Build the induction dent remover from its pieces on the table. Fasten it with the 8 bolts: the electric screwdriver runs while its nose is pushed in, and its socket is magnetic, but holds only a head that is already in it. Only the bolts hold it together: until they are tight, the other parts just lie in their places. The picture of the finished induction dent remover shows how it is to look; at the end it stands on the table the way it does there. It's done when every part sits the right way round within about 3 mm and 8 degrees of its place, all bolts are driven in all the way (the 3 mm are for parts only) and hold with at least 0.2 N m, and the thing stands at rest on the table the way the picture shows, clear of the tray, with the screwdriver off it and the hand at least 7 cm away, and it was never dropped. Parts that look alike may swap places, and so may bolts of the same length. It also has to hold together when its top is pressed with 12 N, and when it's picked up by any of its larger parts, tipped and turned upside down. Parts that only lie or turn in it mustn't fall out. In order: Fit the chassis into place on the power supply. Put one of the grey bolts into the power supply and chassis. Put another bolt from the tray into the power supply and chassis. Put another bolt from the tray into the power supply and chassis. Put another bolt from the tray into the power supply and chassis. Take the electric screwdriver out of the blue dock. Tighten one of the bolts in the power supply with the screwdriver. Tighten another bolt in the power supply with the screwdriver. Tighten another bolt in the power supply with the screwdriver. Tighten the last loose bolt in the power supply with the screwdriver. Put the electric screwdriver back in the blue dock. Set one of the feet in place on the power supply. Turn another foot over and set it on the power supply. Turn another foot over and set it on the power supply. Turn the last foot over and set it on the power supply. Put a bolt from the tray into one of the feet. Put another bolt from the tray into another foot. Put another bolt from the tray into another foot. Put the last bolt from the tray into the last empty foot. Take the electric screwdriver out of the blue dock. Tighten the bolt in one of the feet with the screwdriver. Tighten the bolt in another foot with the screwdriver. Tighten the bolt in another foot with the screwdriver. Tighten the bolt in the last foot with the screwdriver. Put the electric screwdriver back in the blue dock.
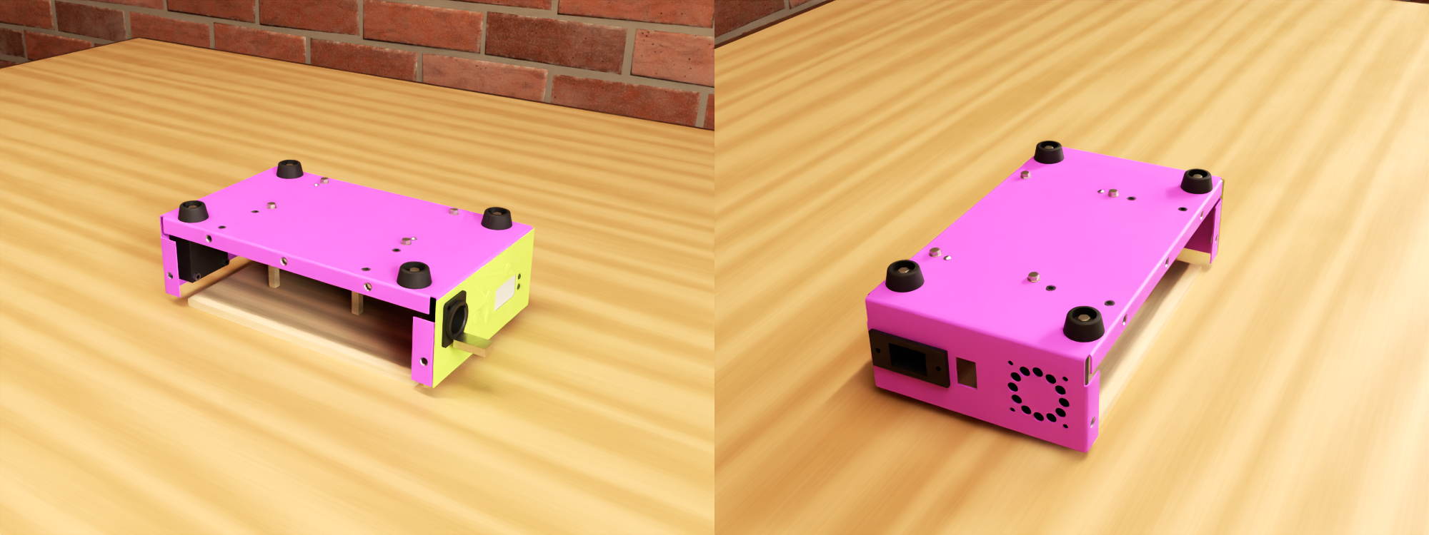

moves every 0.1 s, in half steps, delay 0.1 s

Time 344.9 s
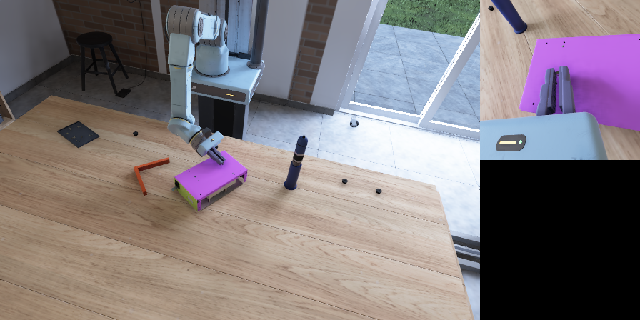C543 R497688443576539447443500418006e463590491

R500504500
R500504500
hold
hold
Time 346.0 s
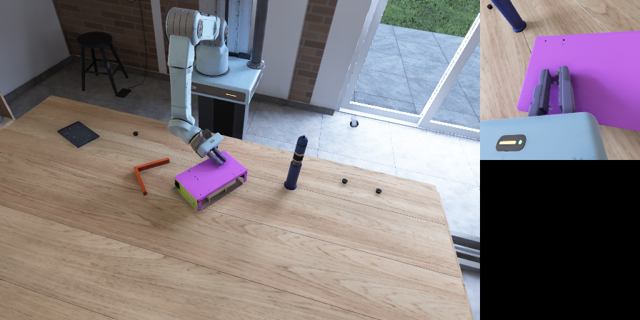C543 R497689443576539447443500418010e463590490

hold
R499498499
R500496497
R500488497
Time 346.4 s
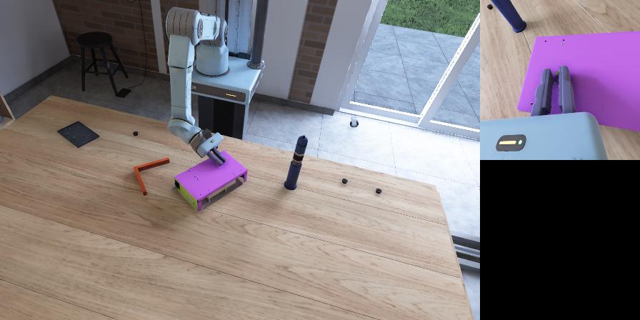C543 R497689443576539447443500418011e463590490

R500482500
R499486501
R500494500
hold
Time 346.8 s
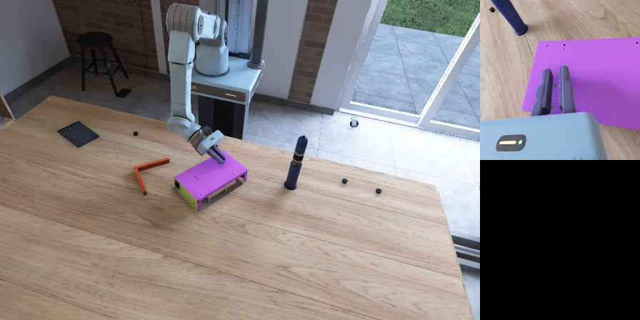C543 R497686442576539447443500418011e463588491

hold
hold
hold
hold
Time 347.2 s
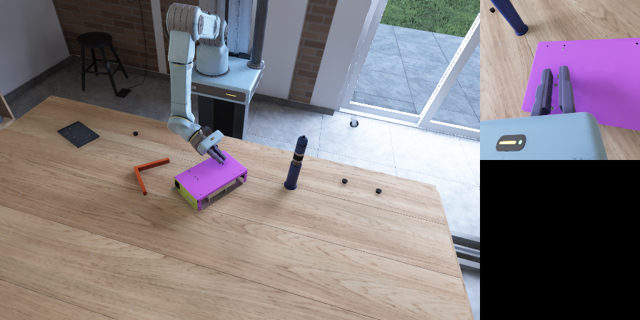C543 R497686442576539447443500418011e463588491

hold
hold
hold
hold
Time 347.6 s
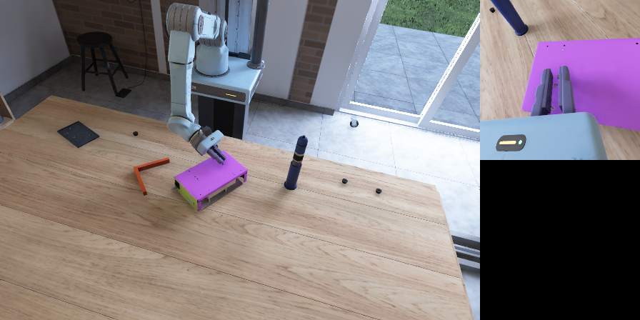C543 R497686442576539447443500418011e463588491

hold
hold
hold
hold
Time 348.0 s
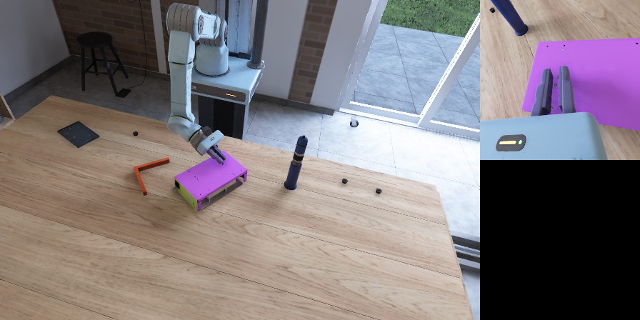C543 R497686442576539447443500418011e463588491

hold
hold
hold
hold
